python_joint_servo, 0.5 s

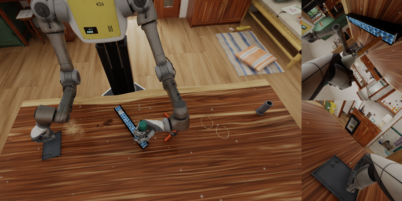R joints 17 3 -1 91 -29 -99 72, 579 -355 23, -3 6 -100, 28 -96 -7, 0, tips 19 45 122, 20 56 123, 7 48 72, -11 45 64. L joints 29 18 7 79 100 -85 -160, 710 142 189, 70 -71 -3, 71 70 3, 0, tips 22 -64 116, 21 -41 73, 6 -39 73, -10 -37 66. Torso joints 765. Base. Camera 954 203 869, -56 4 -83, 11 99 -2
right.servo_j([0.300, 0.048, -0.023, 1.581, -0.508, -1.734, 1.262])
right.gripper.move(0.000)
right.move_thumb(0.019, 0.045, 0.122)
right.move_index(0.020, 0.056, 0.123)
right.move_middle(0.007, 0.048, 0.072)
right.move_ring(-0.011, 0.045, 0.064)
left.servo_j([0.515, 0.309, 0.125, 1.387, 1.750, -1.484, -2.792])
left.gripper.move(0.000)
left.move_thumb(0.022, -0.064, 0.116)
left.move_index(0.021, -0.041, 0.073)
left.move_middle(0.006, -0.039, 0.073)
left.move_ring(-0.010, -0.037, 0.066)
torso.move(0.765)
base.move(0.000, 0.000, 0.000)

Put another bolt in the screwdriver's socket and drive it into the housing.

right.servo_j([0.292, 0.068, -0.088, 1.613, -0.484, -1.753, 1.107])
right.move_thumb(0.018, 0.048, 0.120)
right.move_index(0.020, 0.054, 0.122)
left.servo_j([0.515, 0.310, 0.123, 1.390, 1.747, -1.483, -2.784])
left.move_thumb(0.024, -0.071, 0.111)
left.move_index(0.022, -0.047, 0.062)
left.move_middle(0.007, -0.049, 0.064)
left.move_ring(-0.011, -0.045, 0.060)
